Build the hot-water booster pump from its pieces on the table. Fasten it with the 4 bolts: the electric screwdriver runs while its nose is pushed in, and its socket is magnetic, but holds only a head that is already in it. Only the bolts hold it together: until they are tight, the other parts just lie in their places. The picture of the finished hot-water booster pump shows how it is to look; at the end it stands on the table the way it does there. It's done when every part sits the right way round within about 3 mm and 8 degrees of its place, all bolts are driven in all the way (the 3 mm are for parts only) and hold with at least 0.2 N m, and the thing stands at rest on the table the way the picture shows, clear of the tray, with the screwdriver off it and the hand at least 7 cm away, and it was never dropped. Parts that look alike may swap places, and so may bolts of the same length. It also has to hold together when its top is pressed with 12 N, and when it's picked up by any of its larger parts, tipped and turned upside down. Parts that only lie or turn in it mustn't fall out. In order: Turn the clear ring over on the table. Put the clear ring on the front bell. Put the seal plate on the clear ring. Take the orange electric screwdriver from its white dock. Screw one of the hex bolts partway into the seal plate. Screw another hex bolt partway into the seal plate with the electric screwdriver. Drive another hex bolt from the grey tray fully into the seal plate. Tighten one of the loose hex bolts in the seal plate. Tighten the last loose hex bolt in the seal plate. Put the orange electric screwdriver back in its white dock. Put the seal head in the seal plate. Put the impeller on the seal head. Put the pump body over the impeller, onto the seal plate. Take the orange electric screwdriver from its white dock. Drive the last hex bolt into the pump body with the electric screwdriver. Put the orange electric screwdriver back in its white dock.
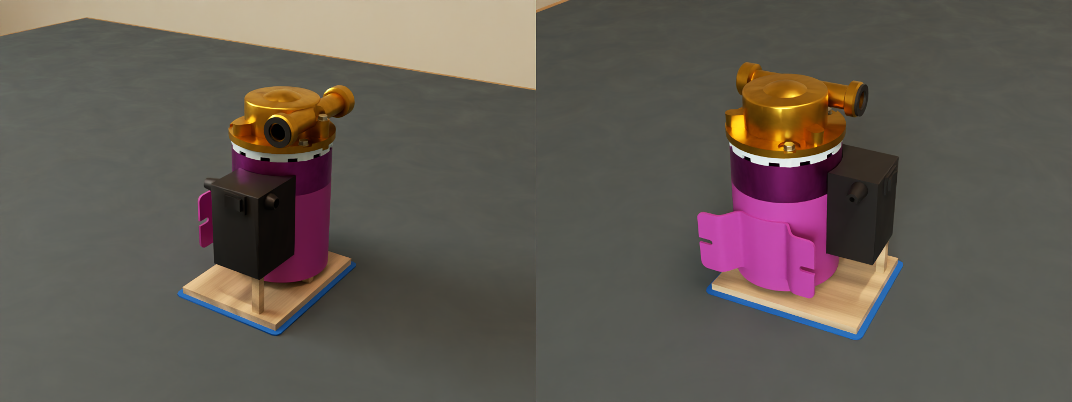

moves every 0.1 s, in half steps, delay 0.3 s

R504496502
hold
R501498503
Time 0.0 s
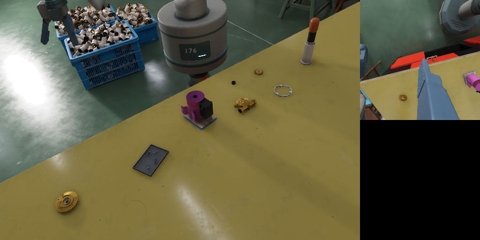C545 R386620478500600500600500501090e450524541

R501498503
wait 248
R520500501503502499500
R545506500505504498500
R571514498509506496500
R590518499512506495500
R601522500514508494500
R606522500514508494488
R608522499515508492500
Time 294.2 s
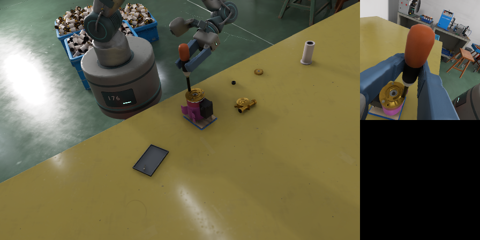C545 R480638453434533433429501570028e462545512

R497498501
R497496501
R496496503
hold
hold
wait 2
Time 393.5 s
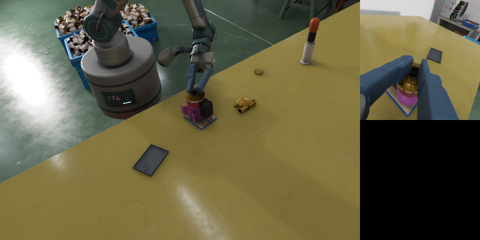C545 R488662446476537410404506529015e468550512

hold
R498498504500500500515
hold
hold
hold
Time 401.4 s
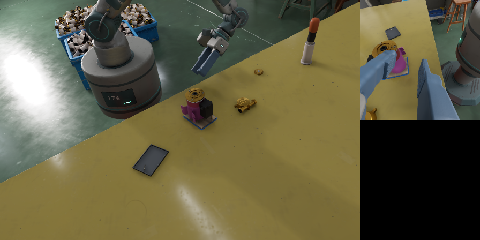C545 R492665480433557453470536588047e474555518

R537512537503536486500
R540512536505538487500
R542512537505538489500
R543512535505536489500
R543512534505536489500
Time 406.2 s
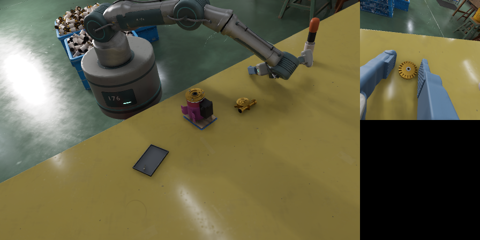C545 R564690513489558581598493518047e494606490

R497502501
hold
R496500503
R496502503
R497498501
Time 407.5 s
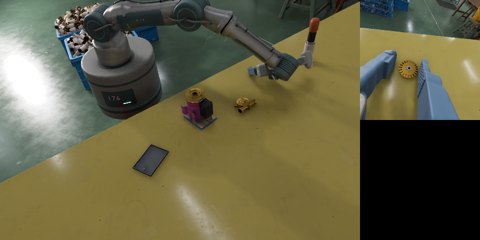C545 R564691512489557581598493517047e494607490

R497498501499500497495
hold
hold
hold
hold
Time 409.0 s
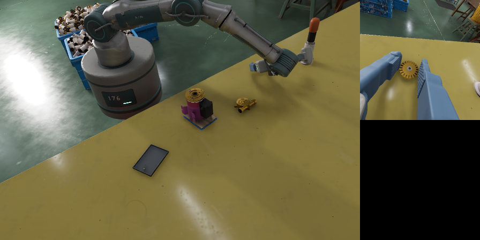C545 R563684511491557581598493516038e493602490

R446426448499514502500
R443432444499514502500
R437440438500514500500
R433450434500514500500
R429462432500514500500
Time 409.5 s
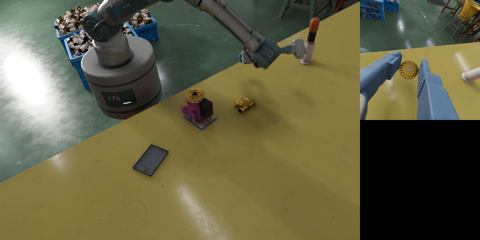C545 R550664498503557582600493501038e480577484

R426474430501514503500
R425484428501514503500
R426492426500514500500
R426496426500514500500
R426498426499514502500
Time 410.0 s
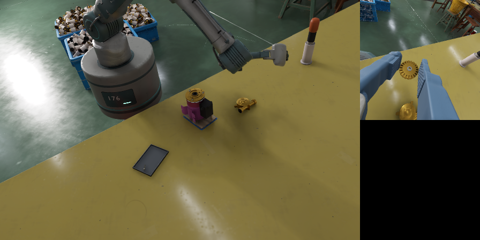C545 R532654479515557581599493487038e464563477

R426498426499514502500
R426500426500514500500
R424502425500514500500
R425502428499514502500
R430502435499514502500
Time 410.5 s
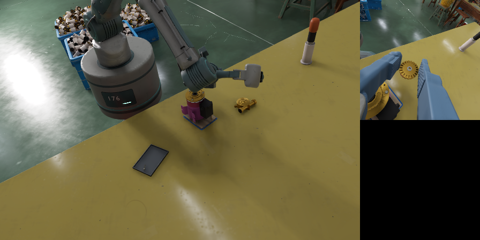C545 R512654459526557578596493473038e450558468

R440504447499512502500
R461510471
R482512495500502500500
hold
R498500504
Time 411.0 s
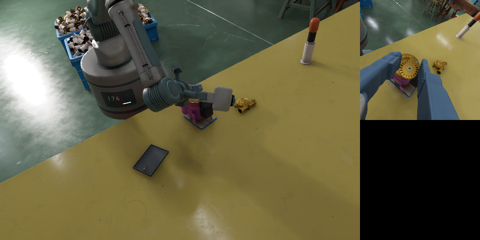C545 R494655441536557574592493461038e437559459

hold
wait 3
R501500507
R506504519498502499500
R510508530
R511510535497500501500
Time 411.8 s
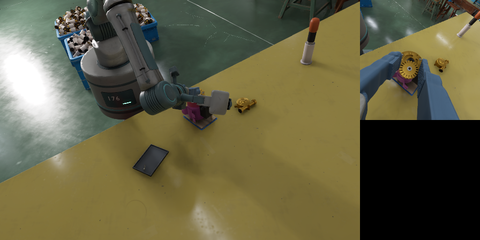C545 R493657441536557574592493461038e436559458

R511510531499500502500
R509508522
R503506515
hold
hold
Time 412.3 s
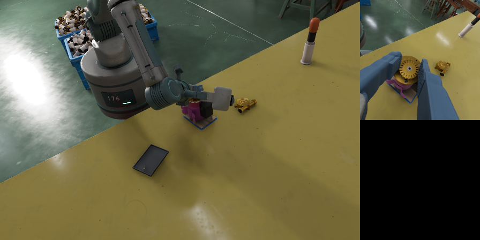C545 R496660448536558573591493460038e438558461

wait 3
R497498501
R497500501
hold
R498500504
R498500504
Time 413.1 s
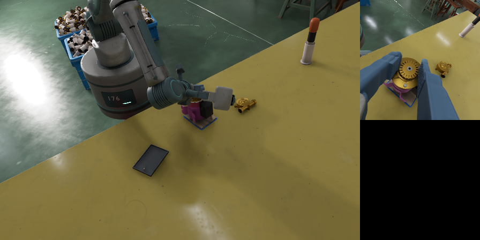C545 R497661449536558573591493460038e439558461

R499502502
hold
R497500501
R497498501
hold
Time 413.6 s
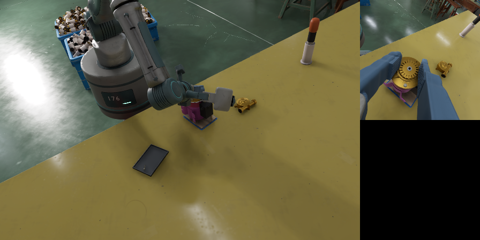C545 R497662449536558573591494460038e439558461

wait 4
R499498502498500499514
R499498502497500501508
hold
R498496504500500500500
hold
hold
hold
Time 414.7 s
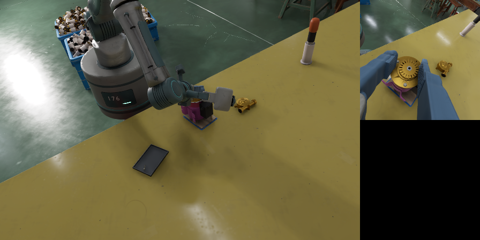C545 R497662449536559573591493460046e439558461

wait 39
R499484502
R500468500500500500524
R515468492497502510500
R539484482493502523500
R555498476488502532500
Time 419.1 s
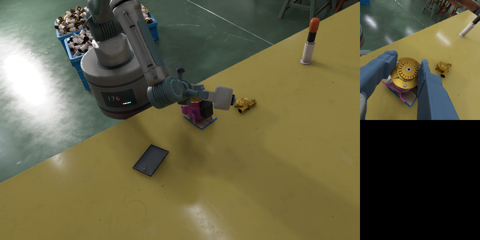C545 R497660449536558573591493460046e439557461

R559508472484502535500
R558510471483504534500
R560512470481506533500
R562512471478508529500
R566514473475510527500
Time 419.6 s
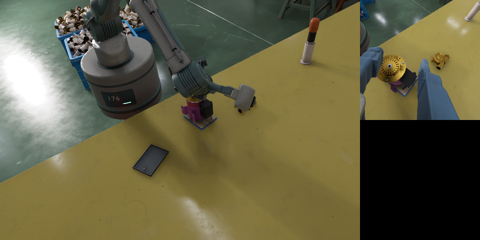C545 R509658443521572566590512458070e446559464

R569516475472512524500
R572520478470512523500
R574526484469512520500
R576530492467512517500
R572534503465514511500
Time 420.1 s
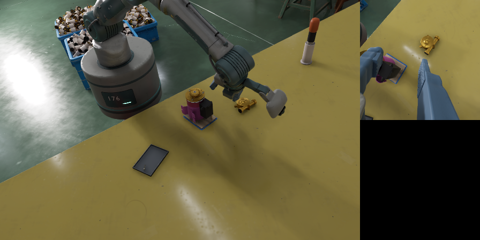C545 R527663435505587548580525446070e460570466

R570540518464516509500
R542542540464516504500
R508540563464516500500
R478530570467514494500
R465528563471512492500
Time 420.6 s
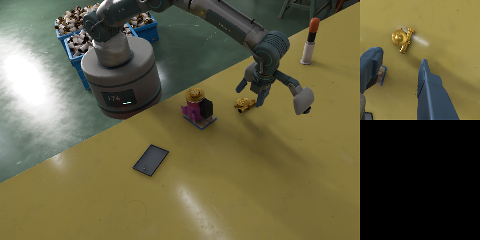C545 R547673436497598521569517429070e474580473

R472530542479508494500
R486530522490504497500
R496520507498502499500
R498506504
R496498503
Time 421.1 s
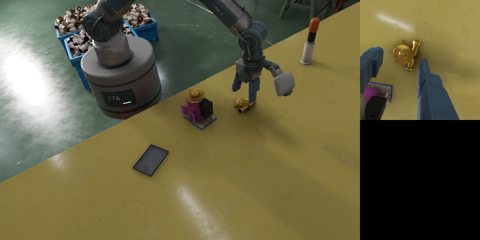C545 R542682450502600496561495421070e472563489

hold
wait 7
R499500502
R498512504
R496524503
R497530501
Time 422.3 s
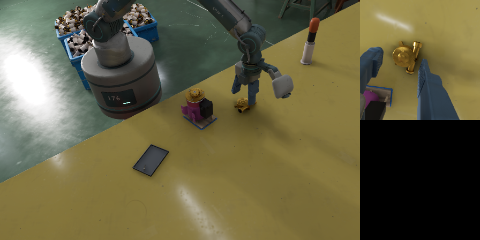C545 R542684450502600496560495420070e472564489

R497528501
R497524501
R497518501
R497508501
hold
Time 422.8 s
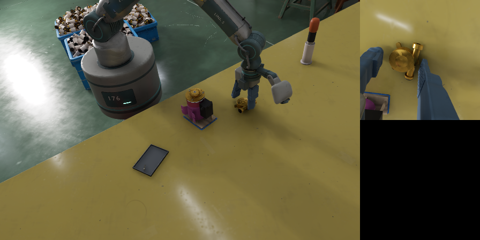C545 R542691450502600496560495420070e474567488

hold
hold
R499498502502500501483
hold
hold
R499496502499500497500
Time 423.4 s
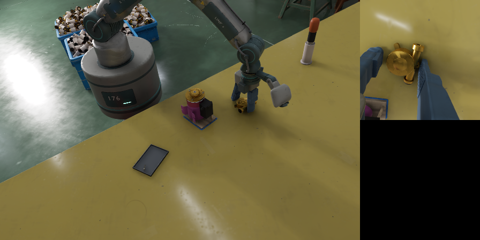C545 R542693450502600496560495420070e475568487

hold
hold
R499496502500500500490
hold
hold
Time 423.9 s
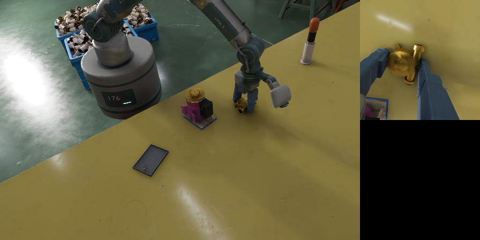C545 R542693450503600497560496420059e475568487

hold
hold
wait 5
R500480500498498499500
R502460496498494499500
R510448485500484500500
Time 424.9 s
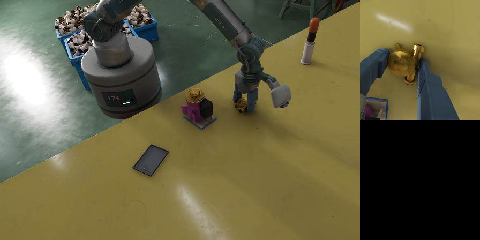C545 R542693450502600497560496420059e475568487

R522454471502472501500
R530462459502464501500
R534470457500462500500
R528468454500462500500
R518464455500464500500
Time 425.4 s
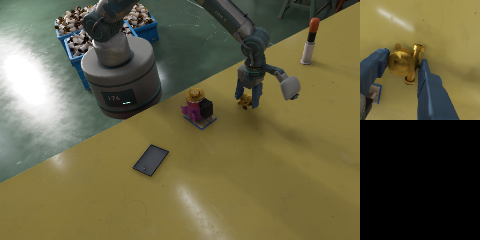C545 R546684446503600497572496431059e474567487

R500456460501464498500
R481452468501462498500
R465450480500462500500
R453452491500464500500
R446456499500464500500
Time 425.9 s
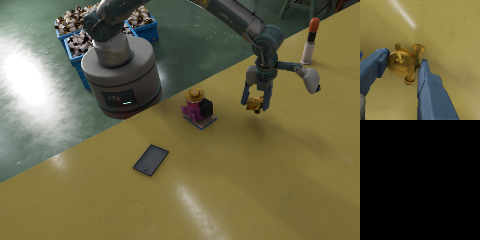C545 R550675434503600499592496460059e475572481

R445462506500462500500
R443468511501462503500
R443470515501464503500
R443472520502464501500
R442476522502462501500
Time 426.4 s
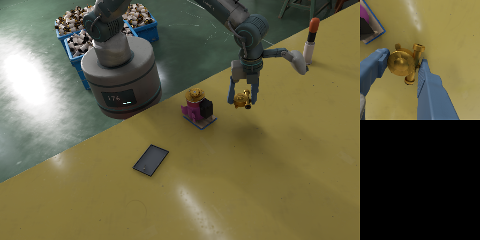C545 R537665432504600499600495495059e465561482

R441478523501462503500
R442480526499462502500
R441482528499462502500
R441484528502464501500
R441484528501464503500
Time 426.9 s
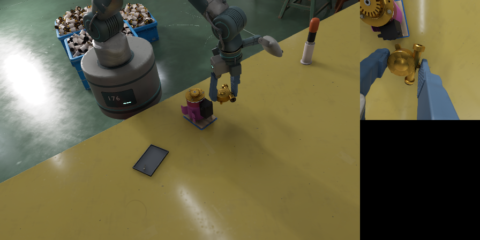C545 R522660437504600501595496530059e455549486

R442486529501464503500
R452492527501472503500
R463500524502482501500
R478502516
R491500509
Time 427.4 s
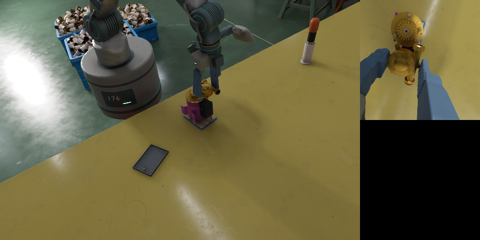C545 R507657445503600502579496561059e444540492

R498496504499500502500
R499496502
hold
hold
hold
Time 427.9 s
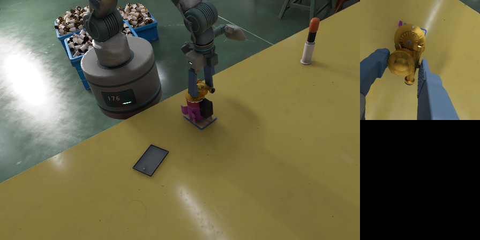C545 R504658447502600502576497565059e442538494

R490500511
R481508524497500501500
R475512532495500502500
R475512532
R479512523497500501500
R489512512
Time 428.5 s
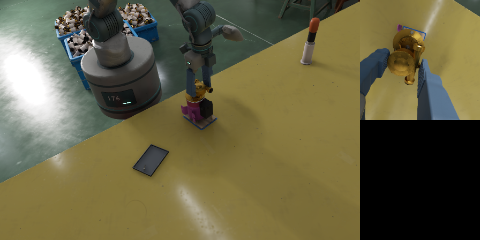C545 R501660450502600501576498565059e441537495

R495508504
R498502504
hold
hold
hold
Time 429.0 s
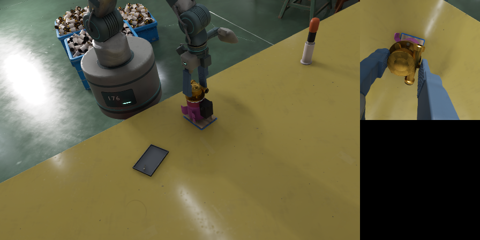C545 R498663454502600500576499565059e440536497

R497496501
R497498501
R497500501500502500500
hold
R497500501
hold
R499500502
R498500504
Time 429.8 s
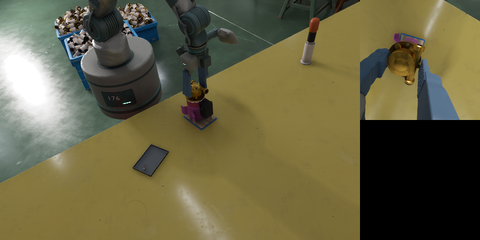C545 R498664454502600500576499565059e440536497

R498500504
R496500503
hold
R497500501
hold
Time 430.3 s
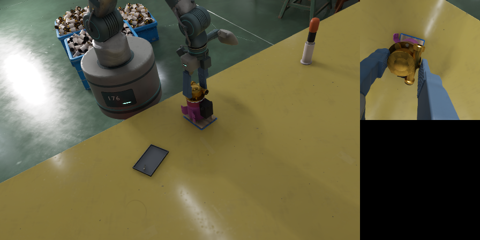C545 R498665454502600500576499565059e441537497

R499502502
hold
R497502501
R497502501
hold
R497504501
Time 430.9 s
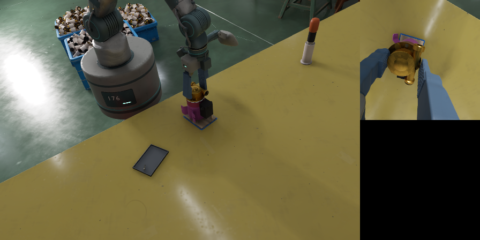C545 R498666454501600500576499565059e441537496

R497506501
R497496501
hold
hold
hold
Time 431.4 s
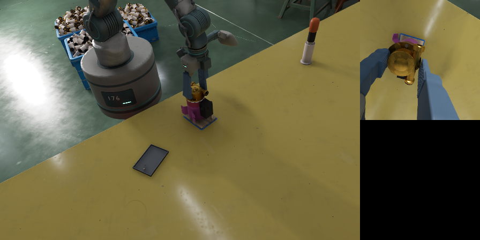C545 R498666454502600500576499565059e441537496

hold
hold
R497496501500500500514
R499496502500500500509
hold
R500498504
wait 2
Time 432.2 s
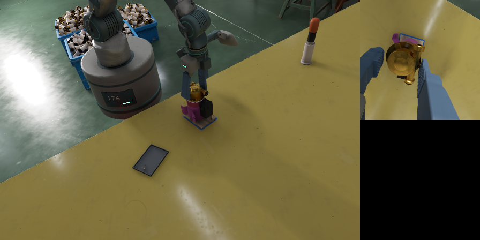C545 R498666454502600500576498564068e441537496

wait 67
R497496501
R499484502
R501468503
R520460515507506499500
R548460529518516500500
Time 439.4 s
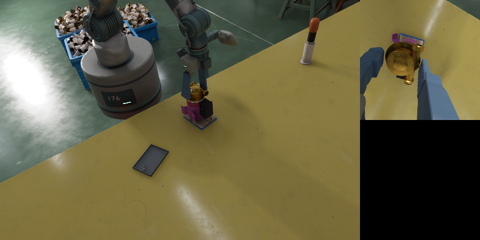C545 R498666454502600500576499565068e441537496

R568468537525524499500
R576476541527526500500
R575478543528526499500
R576480546529526497488
R576482544529526497500
